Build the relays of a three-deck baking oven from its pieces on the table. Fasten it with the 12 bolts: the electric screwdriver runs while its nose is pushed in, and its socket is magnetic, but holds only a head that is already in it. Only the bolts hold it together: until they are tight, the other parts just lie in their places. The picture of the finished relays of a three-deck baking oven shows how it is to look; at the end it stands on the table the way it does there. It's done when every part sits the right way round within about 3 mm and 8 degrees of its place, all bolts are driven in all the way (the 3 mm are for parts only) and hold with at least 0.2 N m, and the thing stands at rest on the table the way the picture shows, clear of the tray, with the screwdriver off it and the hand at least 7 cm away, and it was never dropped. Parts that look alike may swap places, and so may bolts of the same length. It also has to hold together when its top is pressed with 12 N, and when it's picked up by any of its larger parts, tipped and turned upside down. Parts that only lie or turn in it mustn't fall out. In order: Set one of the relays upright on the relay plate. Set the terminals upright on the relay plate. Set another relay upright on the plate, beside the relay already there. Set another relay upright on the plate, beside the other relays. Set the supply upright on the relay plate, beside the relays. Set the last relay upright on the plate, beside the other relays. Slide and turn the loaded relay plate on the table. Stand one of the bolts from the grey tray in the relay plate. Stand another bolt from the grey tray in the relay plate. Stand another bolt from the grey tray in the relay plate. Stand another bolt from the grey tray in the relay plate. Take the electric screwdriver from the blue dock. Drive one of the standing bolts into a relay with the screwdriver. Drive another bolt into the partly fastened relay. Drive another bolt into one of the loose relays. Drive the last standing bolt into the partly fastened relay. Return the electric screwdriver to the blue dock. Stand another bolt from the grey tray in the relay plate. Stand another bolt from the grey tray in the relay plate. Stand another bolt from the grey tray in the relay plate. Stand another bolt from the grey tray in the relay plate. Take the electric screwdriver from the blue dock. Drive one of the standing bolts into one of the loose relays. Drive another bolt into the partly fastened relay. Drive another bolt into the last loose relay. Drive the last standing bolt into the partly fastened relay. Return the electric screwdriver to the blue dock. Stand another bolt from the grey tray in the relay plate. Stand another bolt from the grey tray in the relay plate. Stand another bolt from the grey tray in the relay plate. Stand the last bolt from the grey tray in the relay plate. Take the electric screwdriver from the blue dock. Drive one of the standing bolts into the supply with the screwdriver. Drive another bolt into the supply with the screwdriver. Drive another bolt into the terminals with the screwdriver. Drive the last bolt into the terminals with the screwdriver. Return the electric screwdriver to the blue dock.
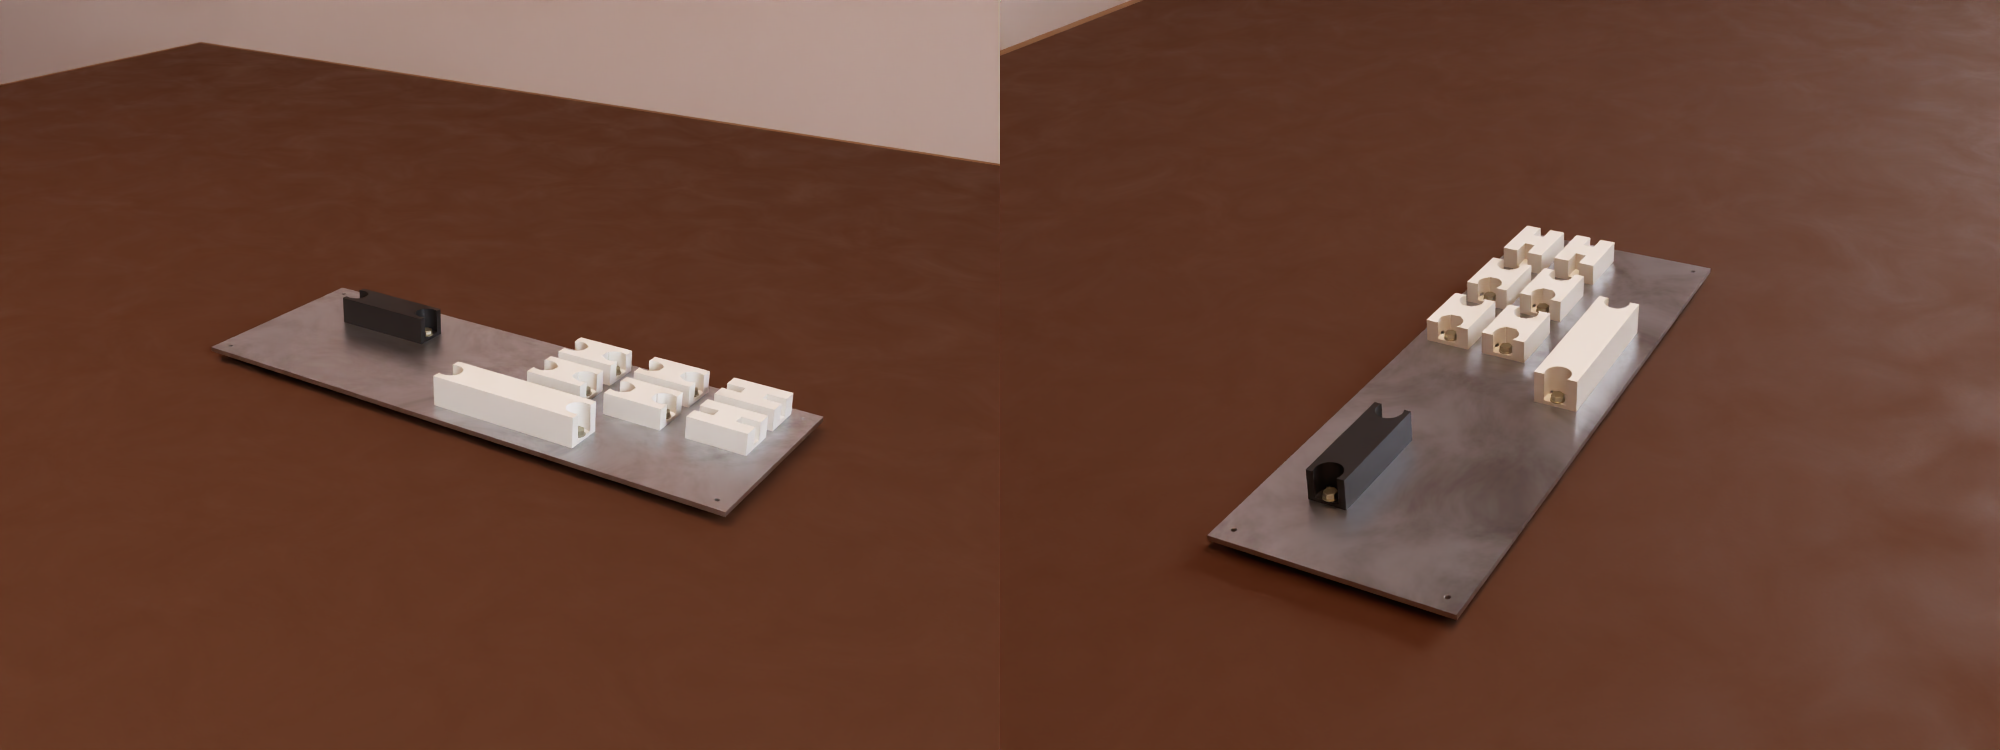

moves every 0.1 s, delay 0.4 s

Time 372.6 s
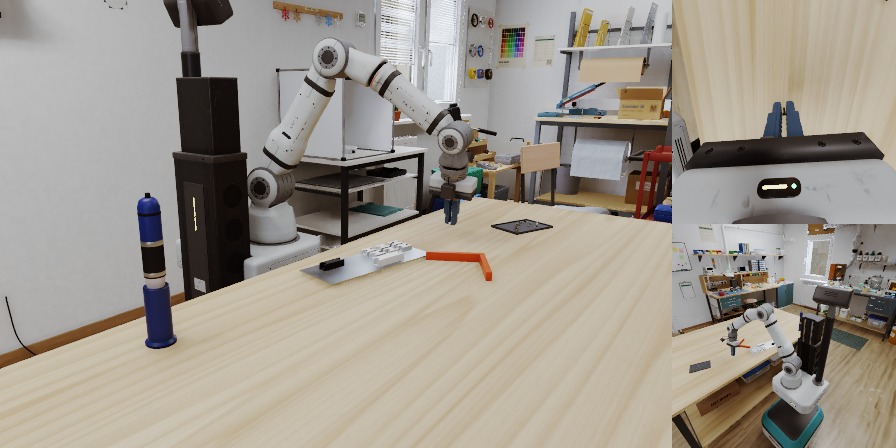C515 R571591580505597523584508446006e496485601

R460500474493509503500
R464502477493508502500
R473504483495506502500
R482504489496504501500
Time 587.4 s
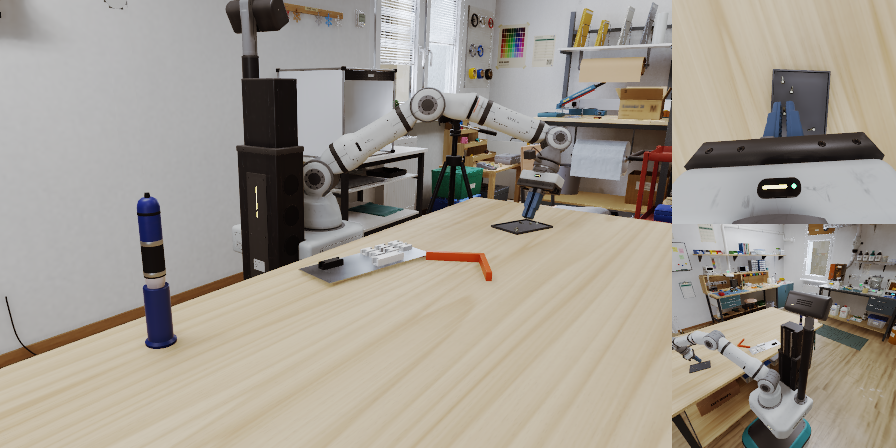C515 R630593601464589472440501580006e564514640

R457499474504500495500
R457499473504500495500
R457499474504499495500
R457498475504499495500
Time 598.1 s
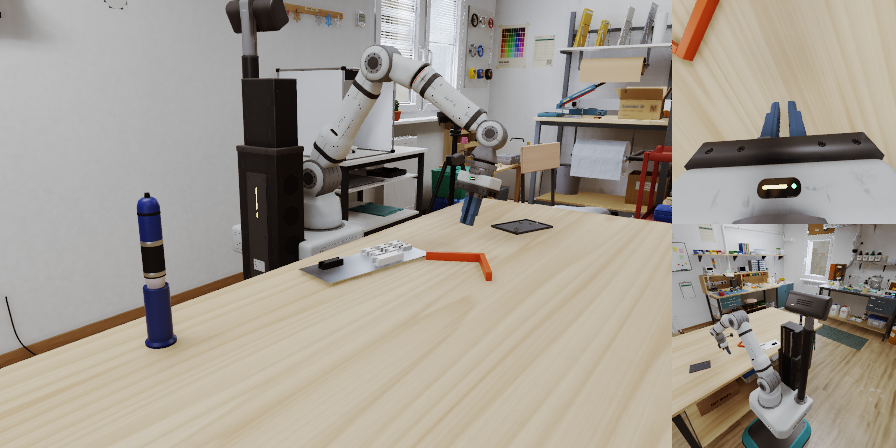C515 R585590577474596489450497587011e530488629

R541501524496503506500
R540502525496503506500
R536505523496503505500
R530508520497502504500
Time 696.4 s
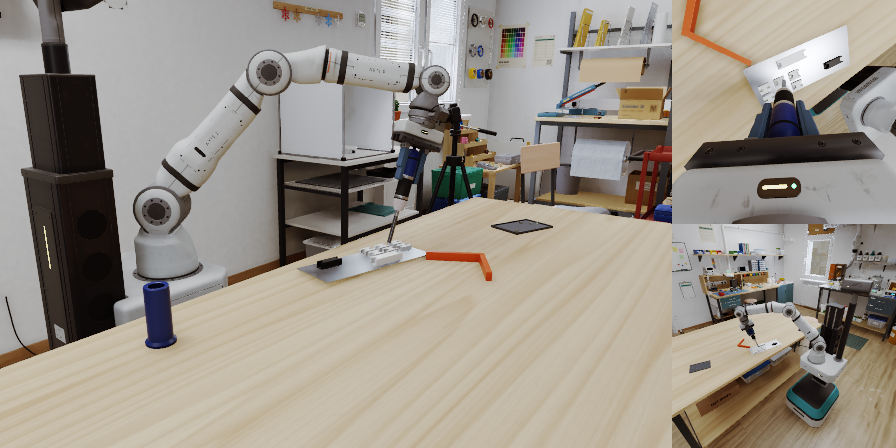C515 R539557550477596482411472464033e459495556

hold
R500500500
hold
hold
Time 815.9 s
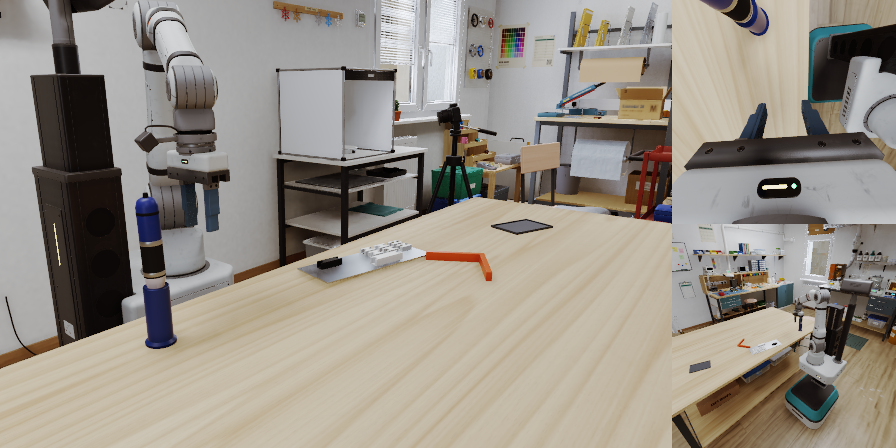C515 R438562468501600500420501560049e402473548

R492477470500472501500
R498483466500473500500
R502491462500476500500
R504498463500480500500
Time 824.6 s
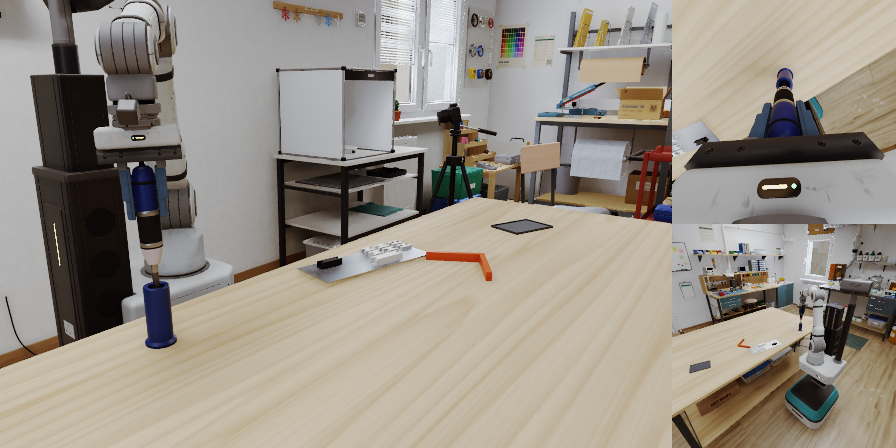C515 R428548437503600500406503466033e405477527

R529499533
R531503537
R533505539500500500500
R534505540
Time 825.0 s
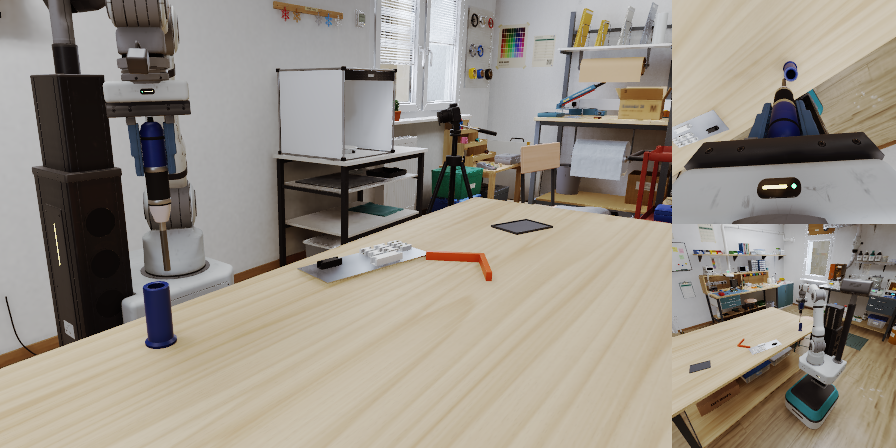C515 R432535442503600500406502466033e405475532

R536505539
R536504539
R535504539
R533504539501499500500
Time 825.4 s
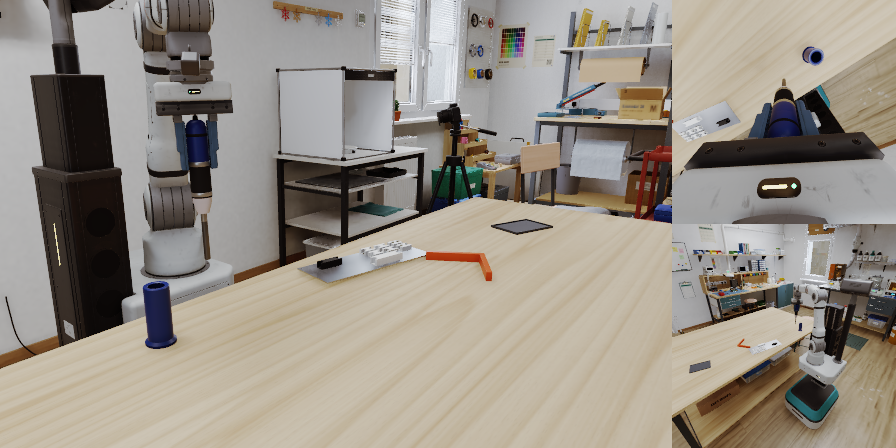C515 R445536457502600499406502466033e405473542

R532505537
R533506535500500500500
R535506534
R537505535
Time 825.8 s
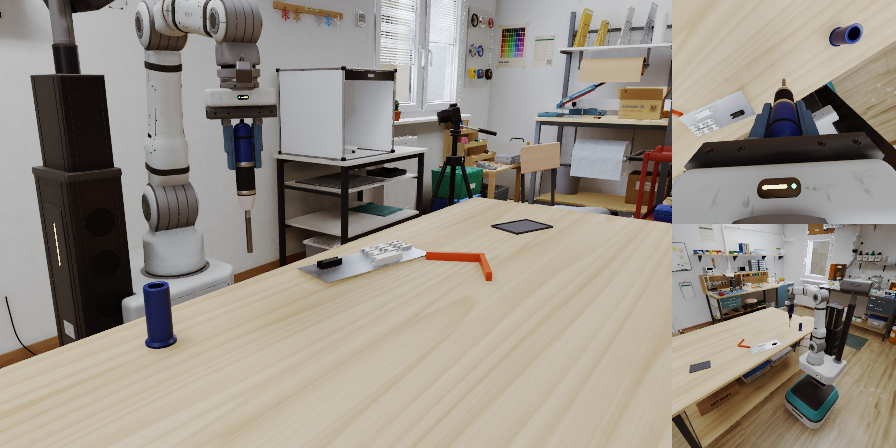C515 R460538474502600499406502466033e404473549

R537505536501500500500
R536505538
R536505540
R535505542
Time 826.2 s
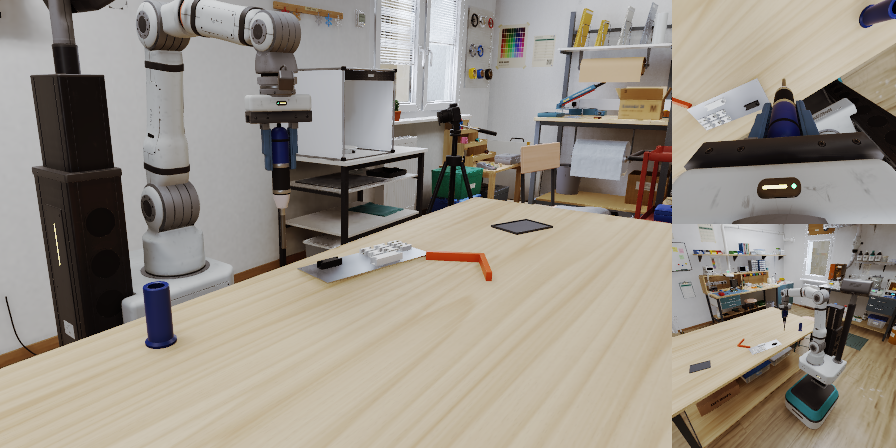C515 R474541489501600499406501466033e404472551

R533506542
R532506540501500500500
R532506538
R534505538
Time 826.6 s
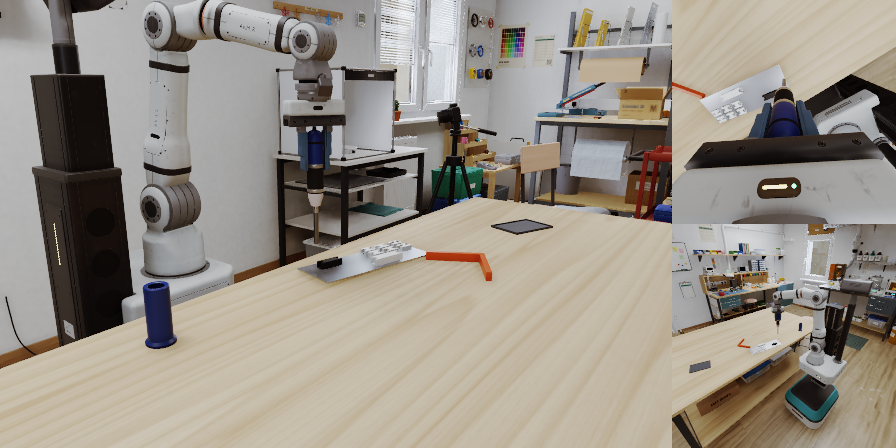C515 R489544504501600500406501466033e408473551

R535505539
R536506539
R536507539
R534507540
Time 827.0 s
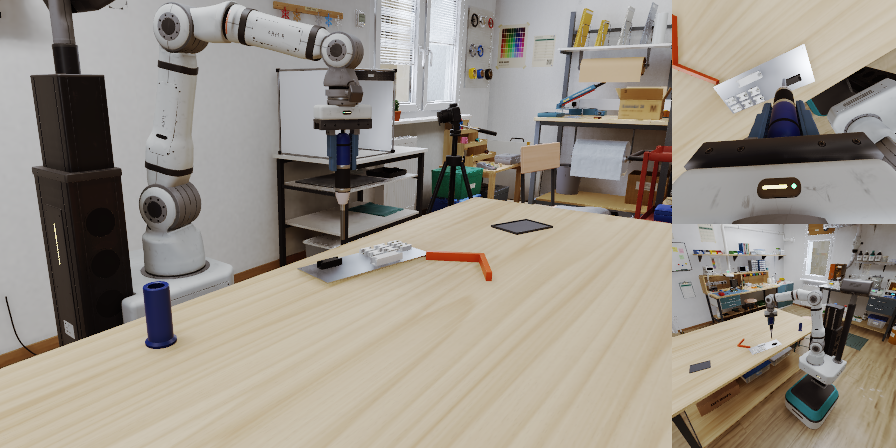C515 R503546521500600500406500466033e415474551

R533507539
R530506535
R524506527
R517506519
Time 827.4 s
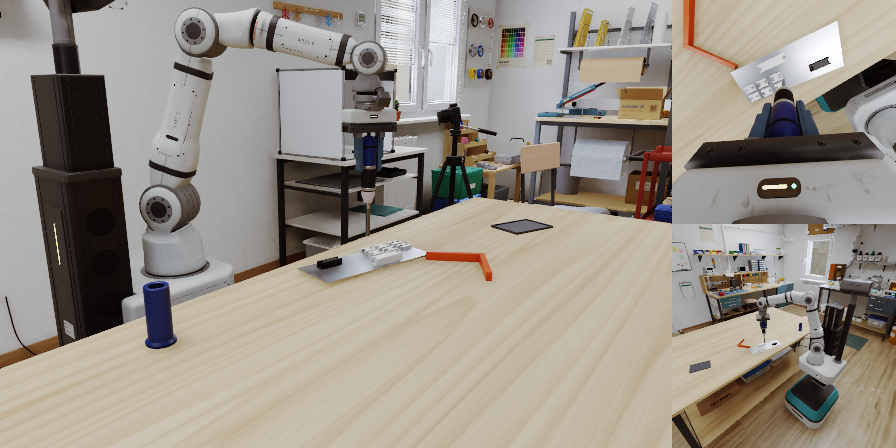C515 R517549537500600500406500465033e426476552

R510506511
R505504505
R502501502
hold
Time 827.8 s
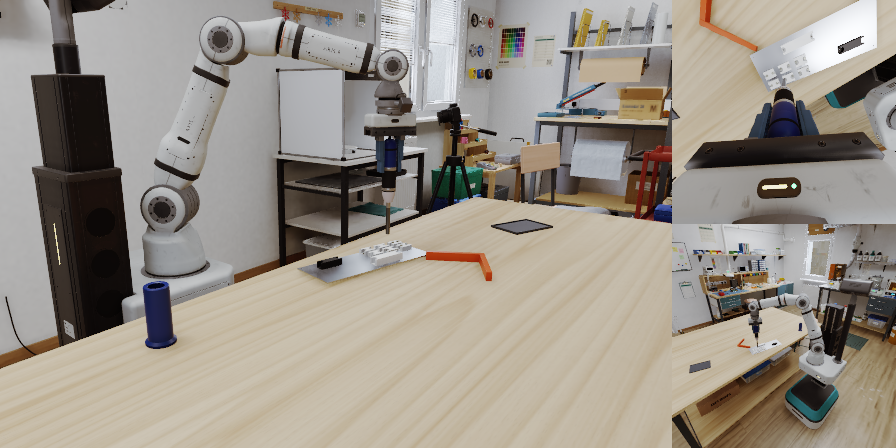C515 R530552552500600500406500465033e437480555

R500499500
R499499500500500501500
hold
hold
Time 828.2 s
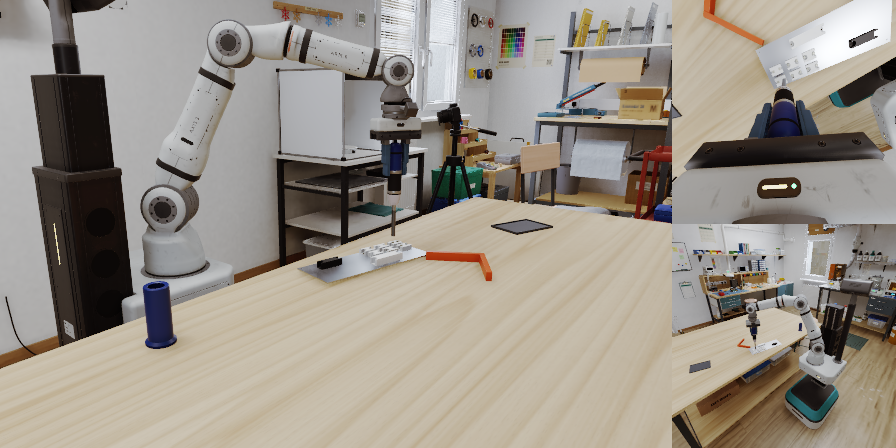C515 R532555555501600500406501466033e440481556

hold
hold
hold
hold
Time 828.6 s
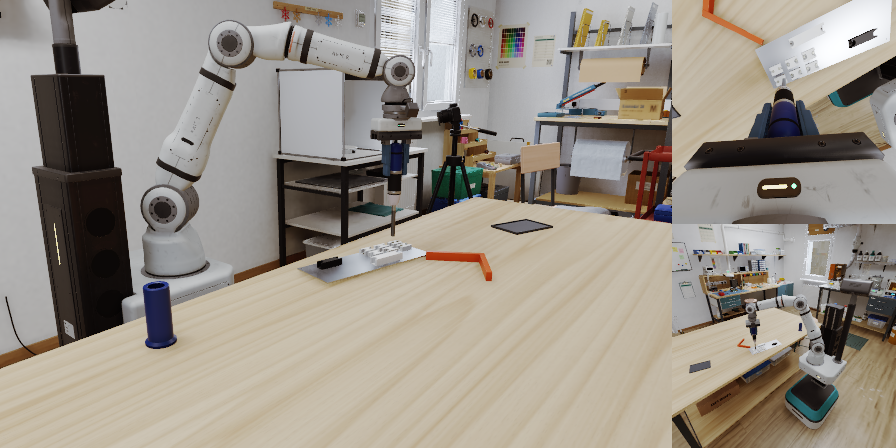C515 R532555555500600500406500466033e440482556

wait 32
R500500500
R500502501
R501504502
R501505502
R501504501
R500503500
hold
hold
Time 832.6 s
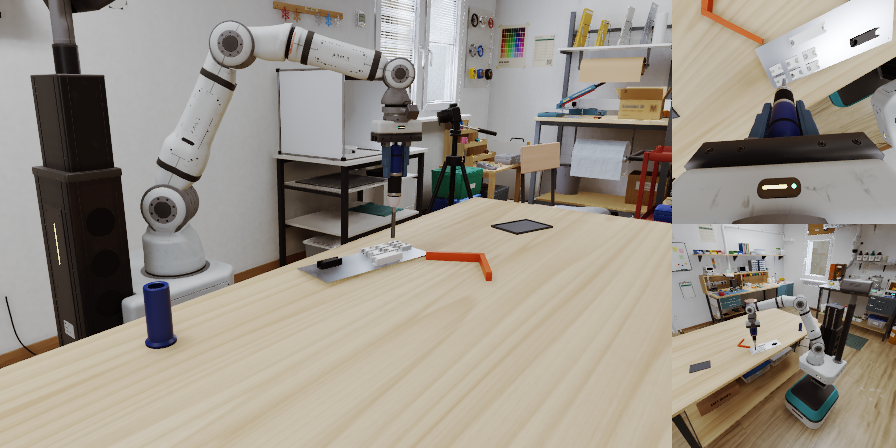C515 R533556556500600500406500465033e441482556

hold
hold
hold
hold
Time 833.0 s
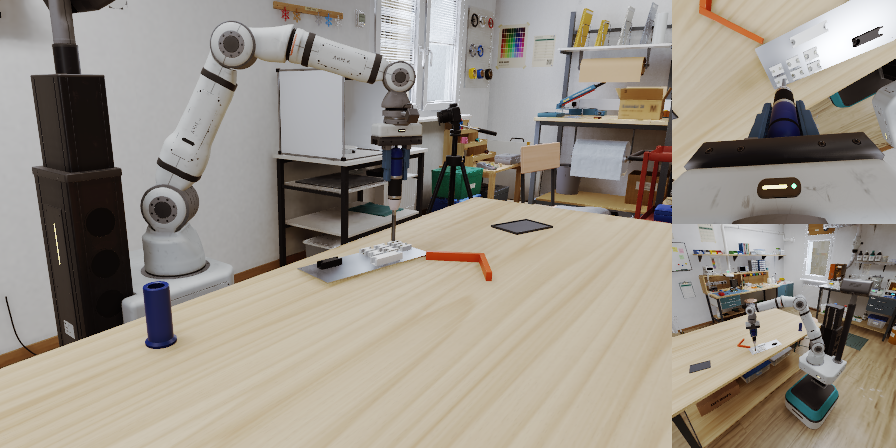C515 R533558556500600500406500466033e441482556

R499500500
R499502501
R499502501
R500502501
R500501500500492500500
R500501500500479500500
R499501500500467500500
R499501500500459500500
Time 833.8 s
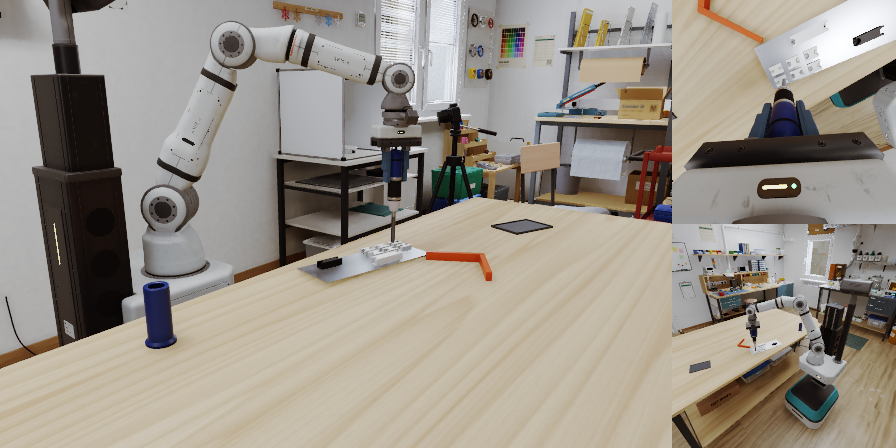C515 R533559556500600500406500466033e441482556

R500501500500457500500
R500501500500461500500
R500500500500478500500
R500500500500504500500
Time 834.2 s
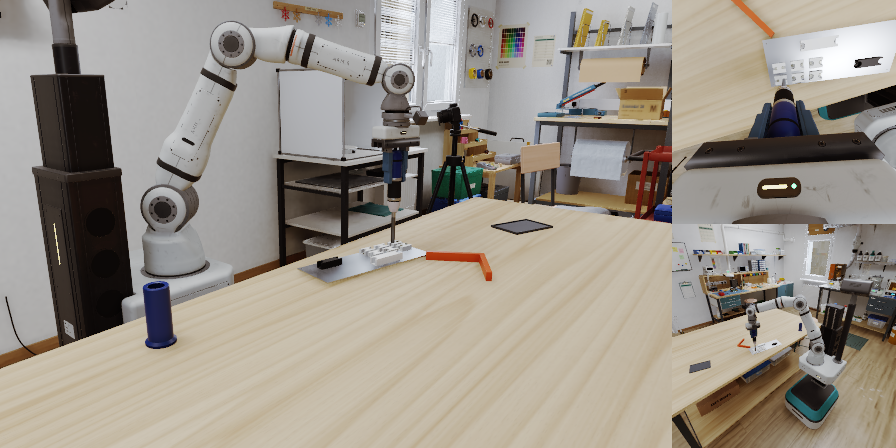C515 R532559556500600500423500436033e441482556

R501500500500526500500
R500501500500540500500
R500500500500544500500
R500500500500540500500
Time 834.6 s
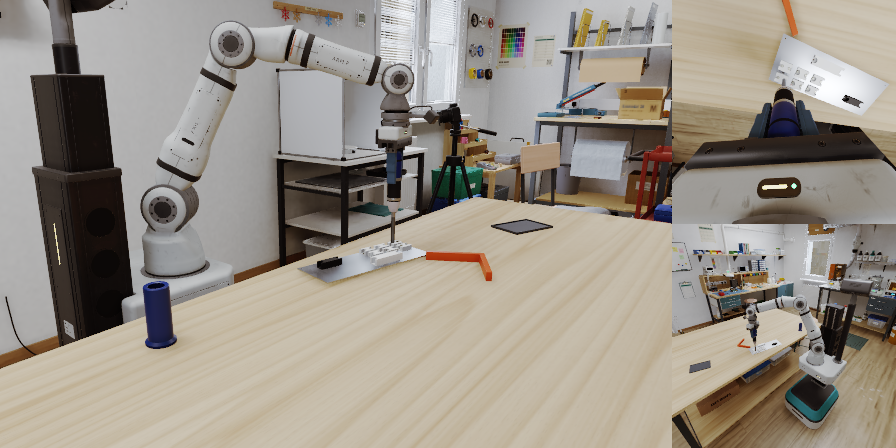C515 R532559556500600500456500410033e441482556

R500500500500531500500
R500500500500516500500
R500500500500505500500
hold
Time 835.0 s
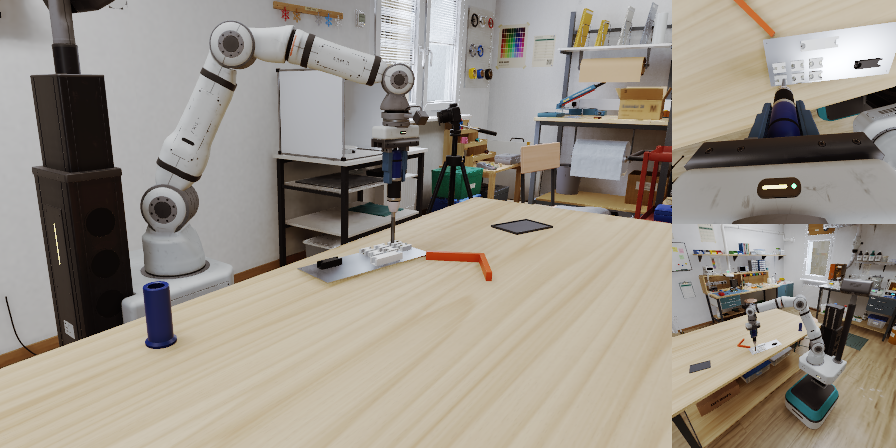C515 R532559556500600500416500446033e441482556

hold
hold
hold
hold
R500495499
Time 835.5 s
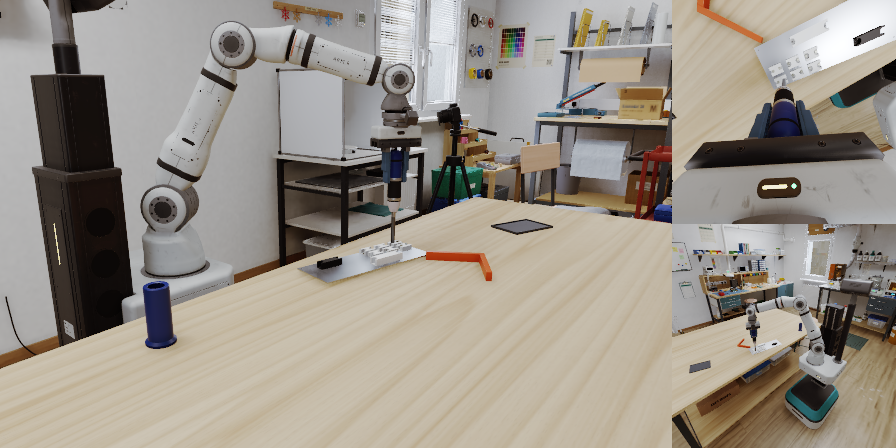C515 R533559556500600500406500465033e441482556

R500489499
R500486498
R500489497
R500492491
R500494483
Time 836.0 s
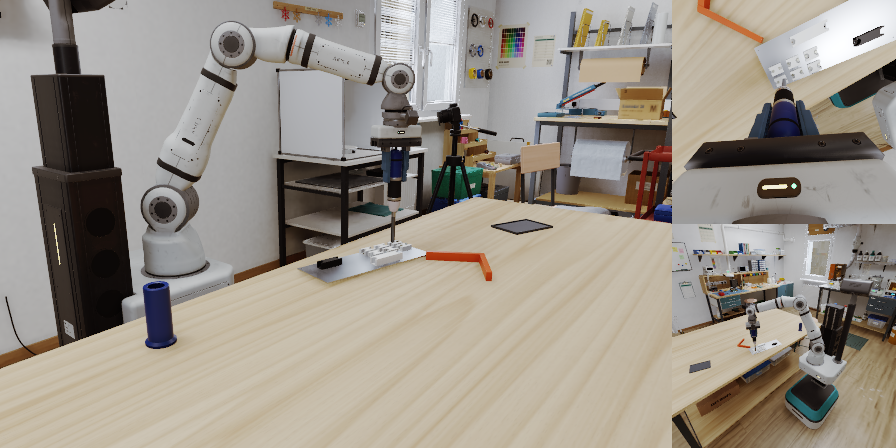C515 R533558556500600500406500465033e441482556

R501495472
R503497464
R502499464
R501501469
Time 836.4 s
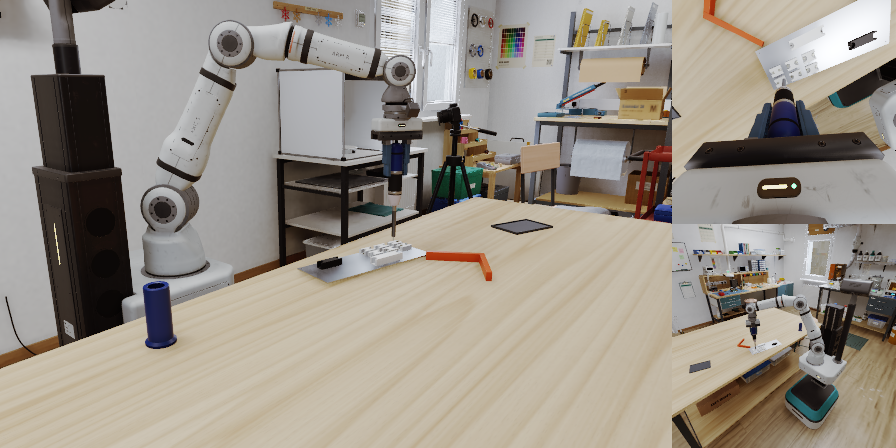C515 R533554553500600500406500465033e440482556

R500502479
R501502488
R501501495
R500500498
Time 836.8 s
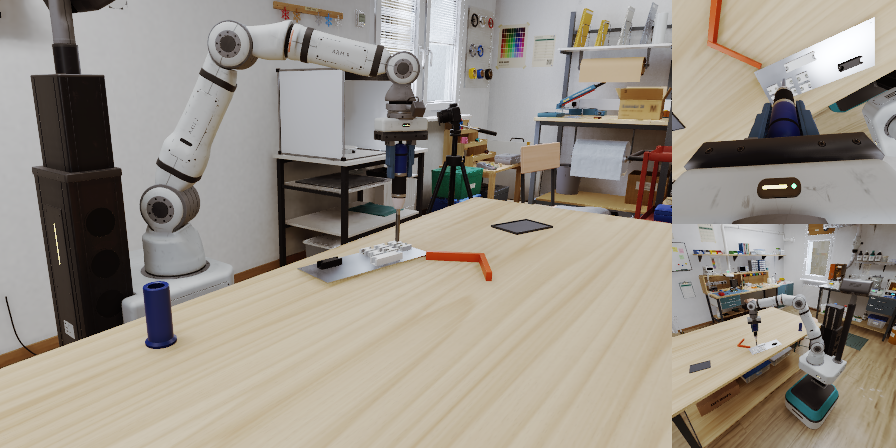C515 R533554539500600501406500465033e441482552

hold
hold
hold
hold
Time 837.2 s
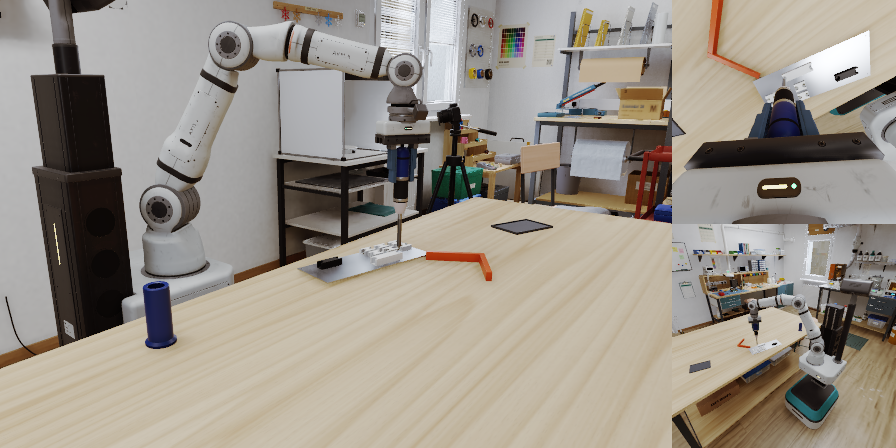C515 R534555535500600500406500465033e443483549

hold
hold
hold
hold
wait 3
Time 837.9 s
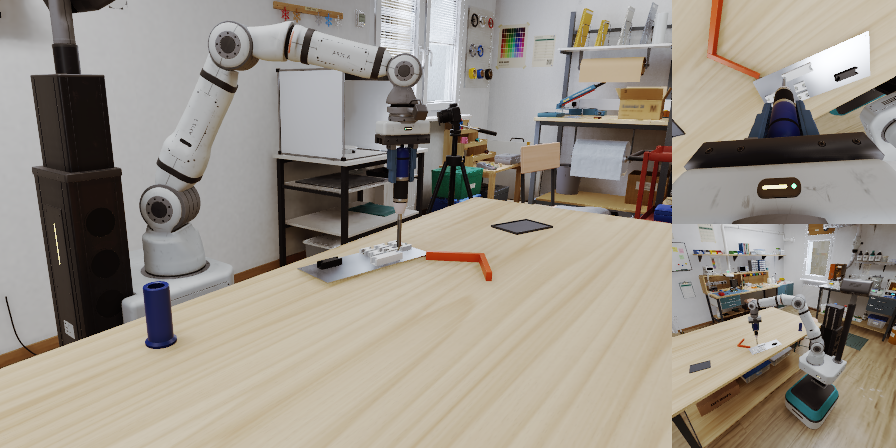C515 R533555535500600500406500465033e442483549

hold
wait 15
R500499500
R500500500
R500501500
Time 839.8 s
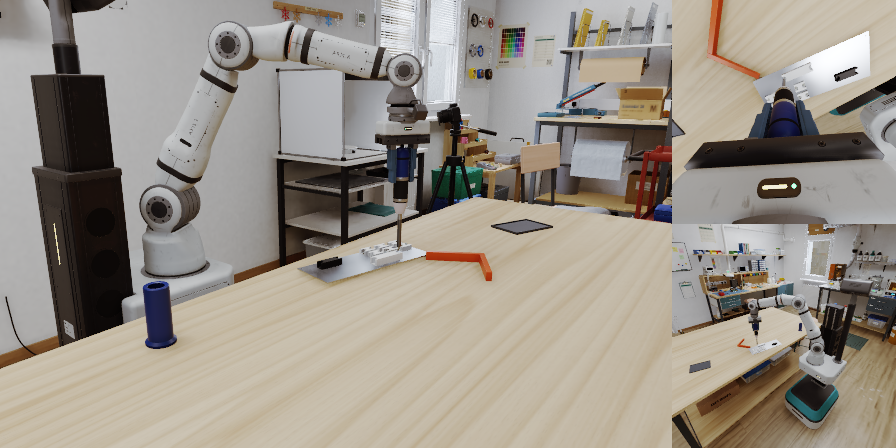C515 R533555535500600500406500465033e442483549

R500503500
R500504500
R499504500
R499504500
R500504500
R500504500
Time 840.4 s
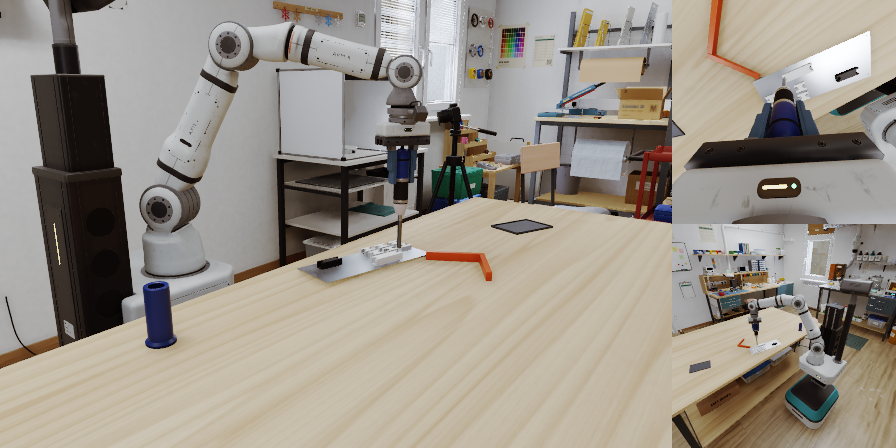C515 R534556535500600500406500465033e443483549

R500504500
R499504500
R499504499
hold
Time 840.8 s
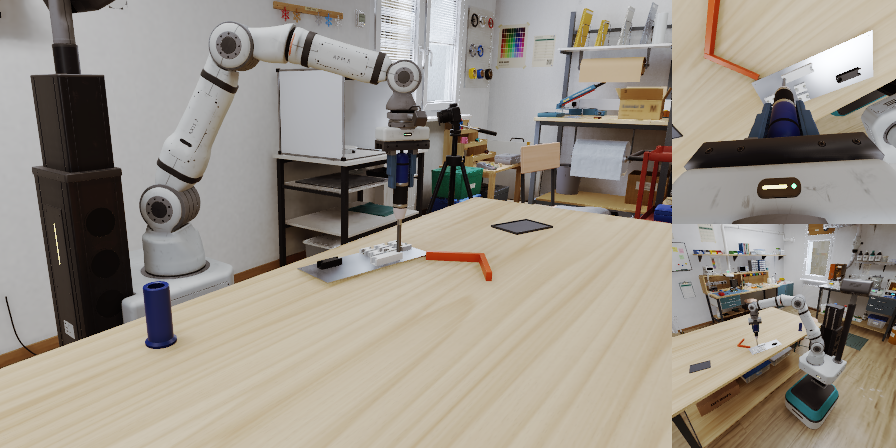C515 R534558535500600500406500465033e443483549

R500499500
hold
hold
hold
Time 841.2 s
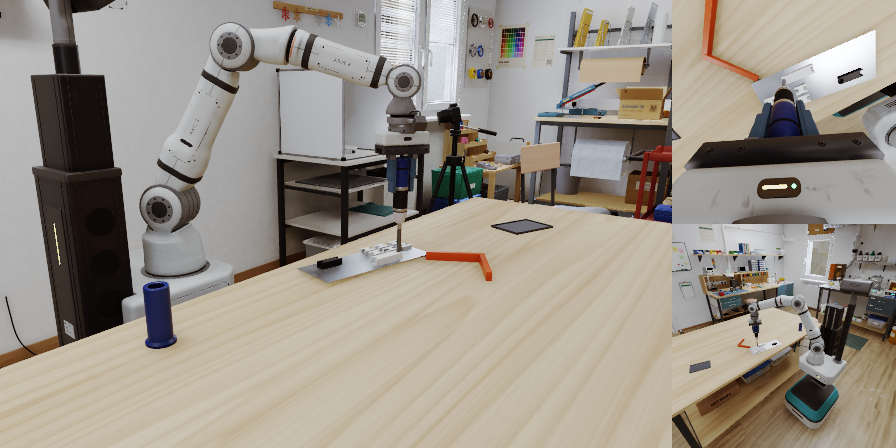C515 R533560535500600500406500465033e443483549

hold
hold
hold
hold
R500500500
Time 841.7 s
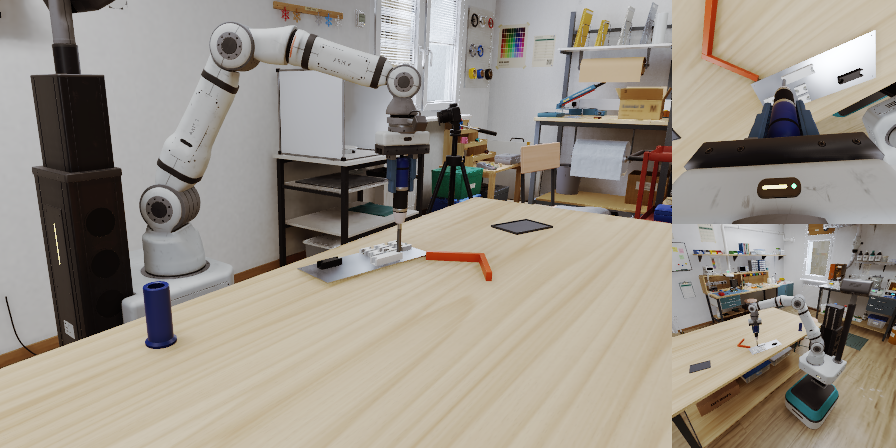C515 R533560535500600500406500465033e443483549

R500501500
R500503500
R500504500
hold
R500503500
hold
R500504500
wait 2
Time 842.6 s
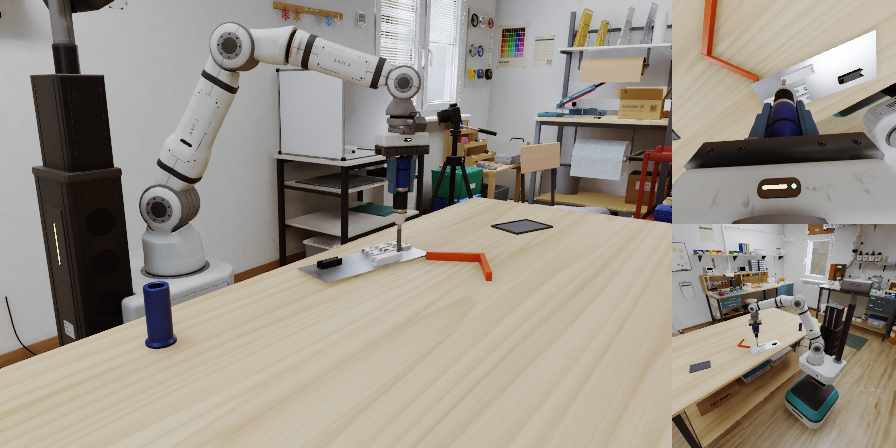C515 R533561535500600500406500465033e443483549

hold
R500504500
hold
hold
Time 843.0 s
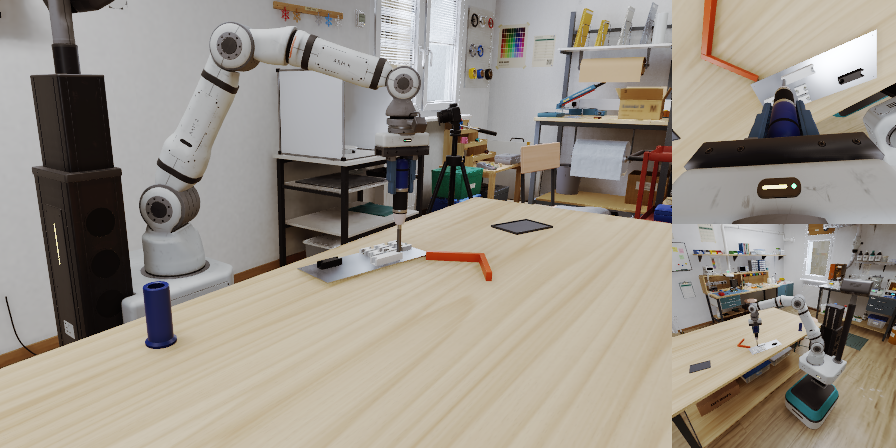C515 R533561535500600500406500465033e443483549

hold
hold
R500504500
hold
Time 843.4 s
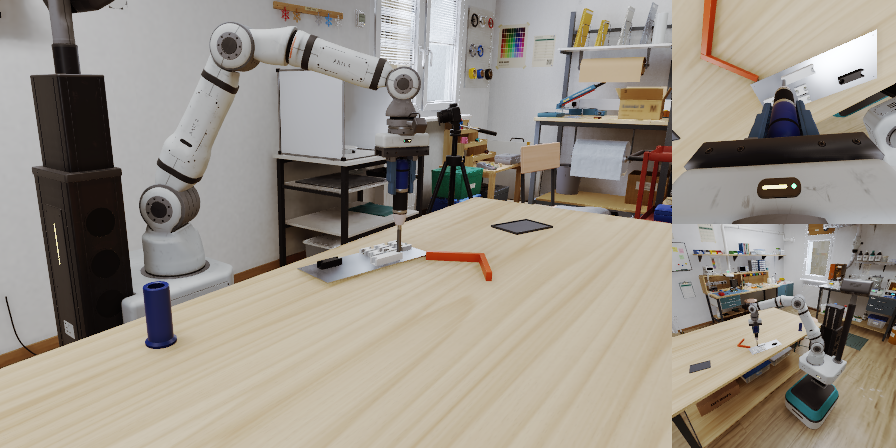C515 R533561535500600500406500465033e443483549

hold
hold
R500504500
hold
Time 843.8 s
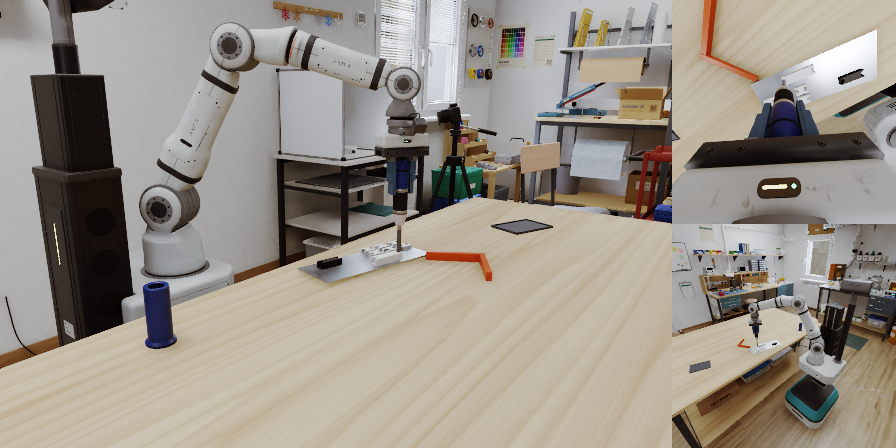C515 R533562535500600500406500465033e443483549

hold
R500504500
hold
hold
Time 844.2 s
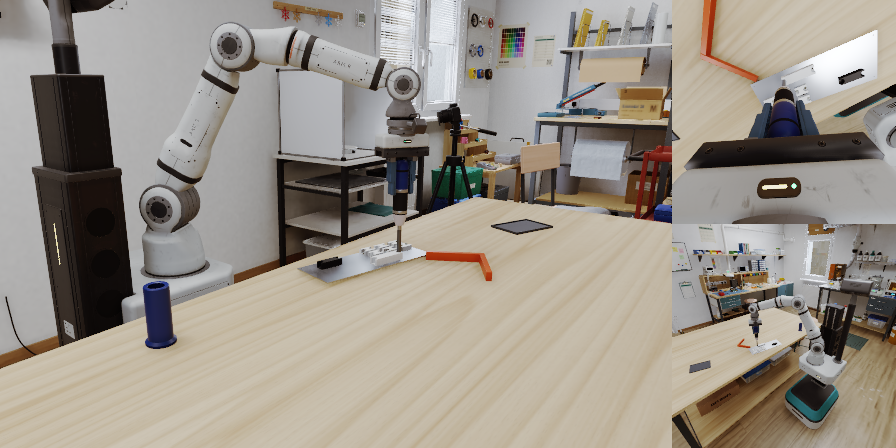C515 R533562535500600500406500465033e444483549

R500504500
hold
hold
R500504500
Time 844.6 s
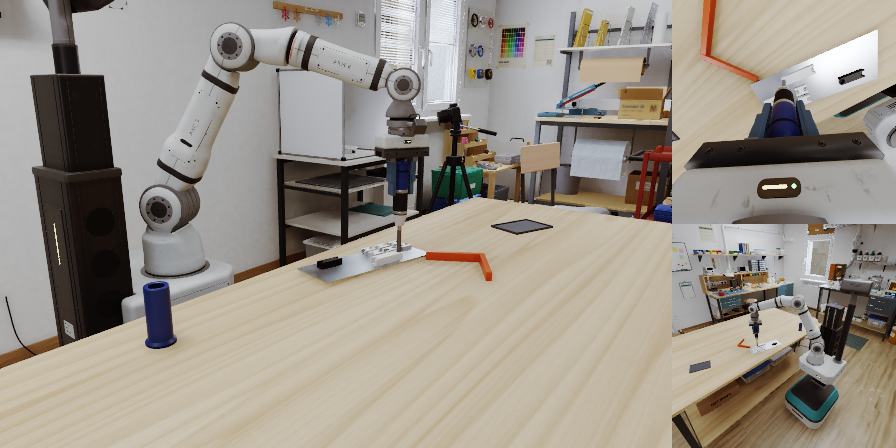C515 R533562535500600500406500465033e444483549

hold
hold
R500505500
hold
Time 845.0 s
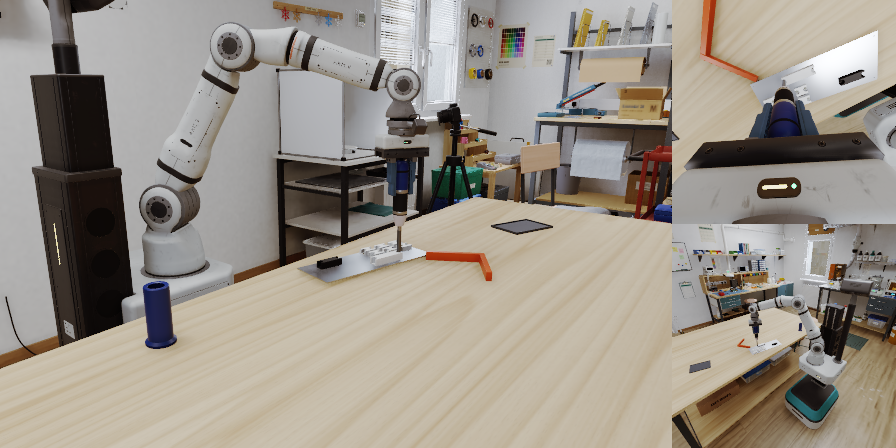C515 R533562535500600500407500464033e444483549

R500504500
hold
hold
hold
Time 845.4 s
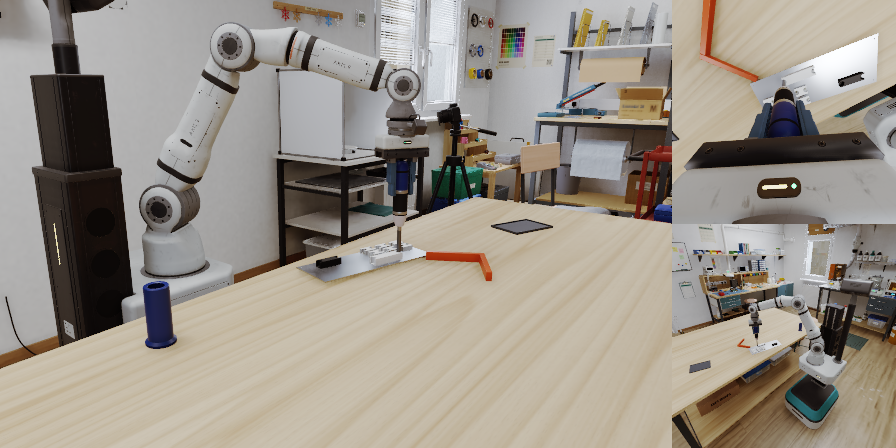C515 R533562535500600500406500465033e444483549

hold
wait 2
R500501499
R500499499
R501499501499500501500
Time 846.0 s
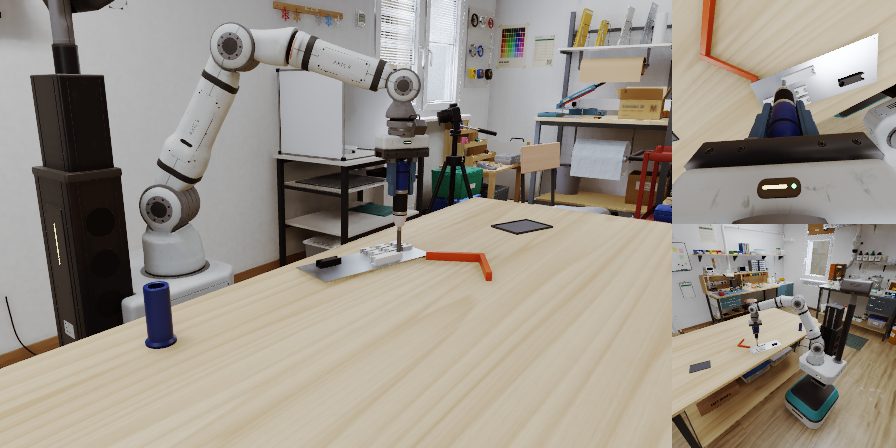C515 R533562535500600500406500465033e444483549

R504501503498500502500
R507502506496500505500
R510502508495500507500
R513503510493500508500
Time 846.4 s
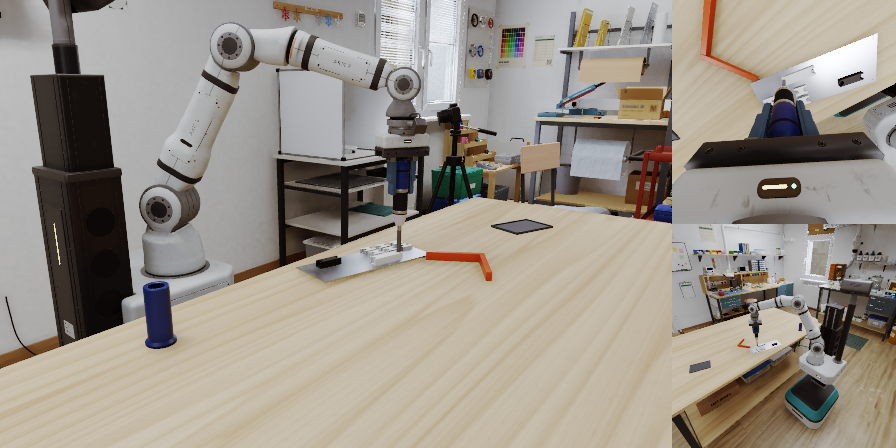C515 R533562534500600501406500465033e444483549

R514504511493500509500
R514505511492500510500
R513506511492500509500
R512506510493500509500
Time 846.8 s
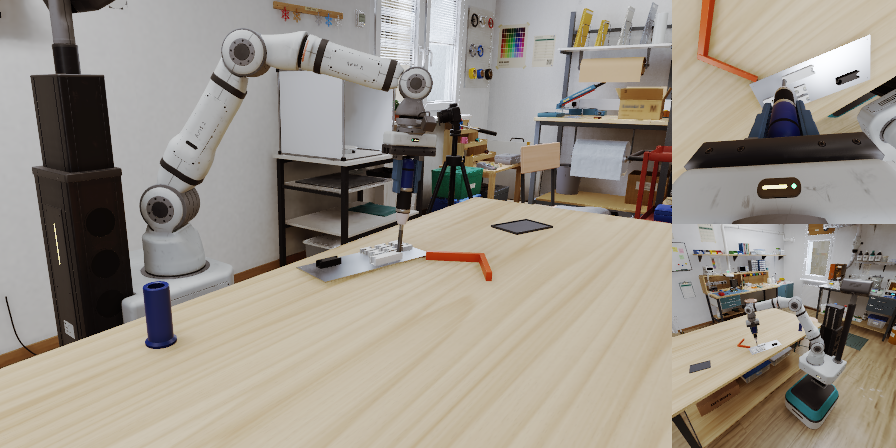C515 R537562537491599494407490465033e449486551

R512506509493500509500
R510507508494500508500
R508506506495500506500
R504502504498500503500
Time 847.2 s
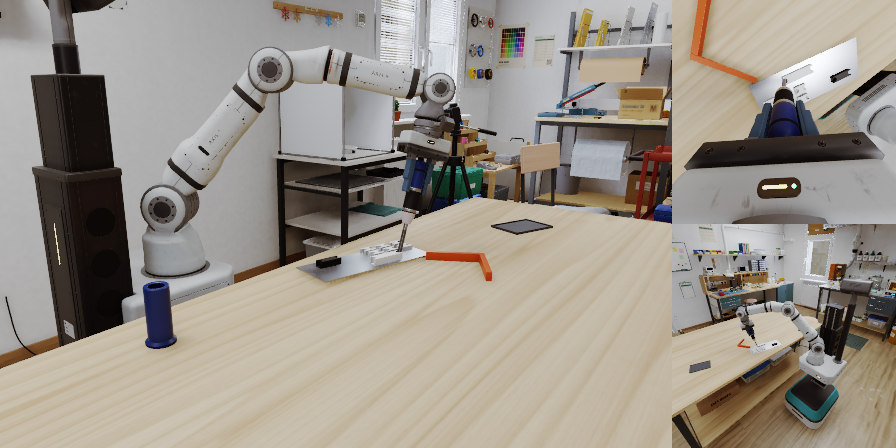C515 R542563542476595481410471468033e462495554

R501498502499500501500
R500492501
R502486502
R502488501
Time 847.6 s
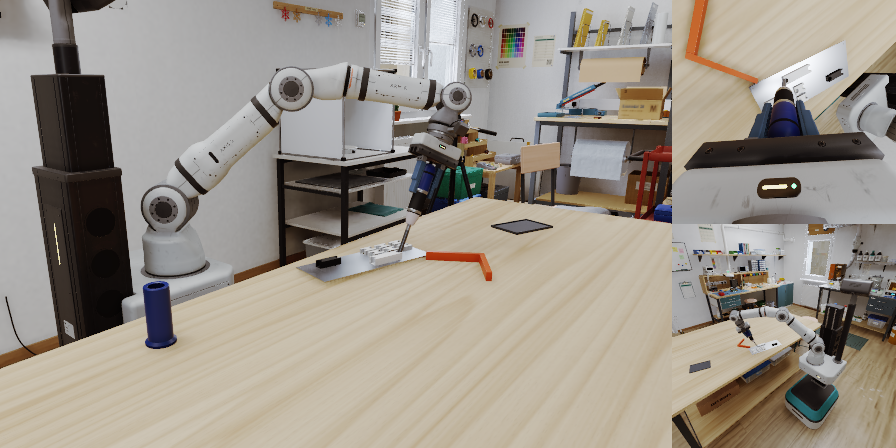C515 R546565544466590474414459471033e472505558

hold
hold
hold
hold
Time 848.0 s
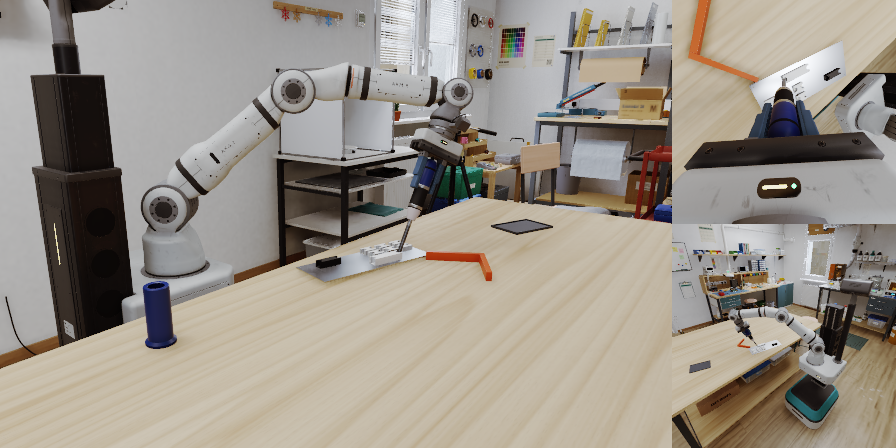C515 R547562545466590473414459471033e473506558

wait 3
R499496501501500500500
R498493501502500498500
R494489501505500494500
R489486502508500489500
R484485505512500485500
R482486507514500483500
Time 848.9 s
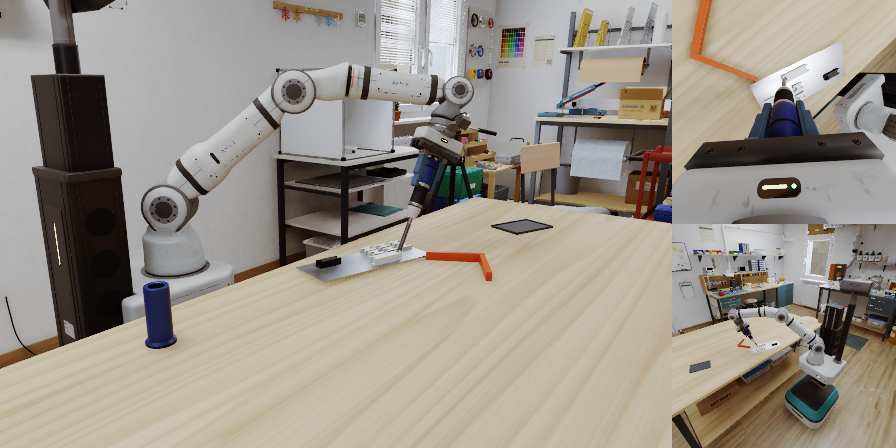C515 R547561545466590474414459471033e474507558

R484491505513500484500
R487495504510500487500
R492498503506500492500
R496499502504500496500
